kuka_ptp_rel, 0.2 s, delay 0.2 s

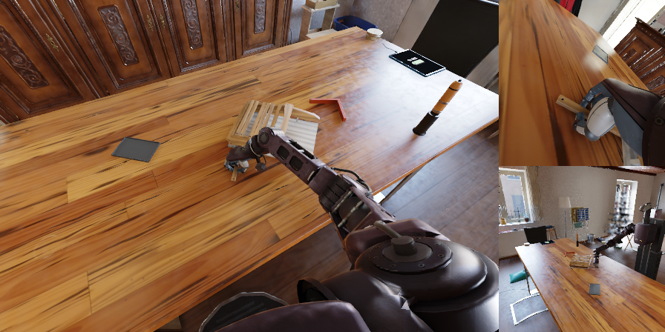R joints 33 31 -33 68 74 -58 -45, 544 -167 -2, -3 12 -99, 64 77 7, 0, tips 14 30 90, 16 45 92, 6 38 53, -8 36 47, -18 35 43. Torso joints 668. Base. Head -24 53. Camera 119 -32 621, 55 -24 -80, -41 -91 0

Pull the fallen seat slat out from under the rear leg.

PTP_REL {A1 -2.41, A2 0.67, A3 -0.41, A4 4.97, A5 -2.38, A6 0.74, A7 4.02}
SET_ring({ring_x 0.0, ring_y 0.0, ring_z 1.1})
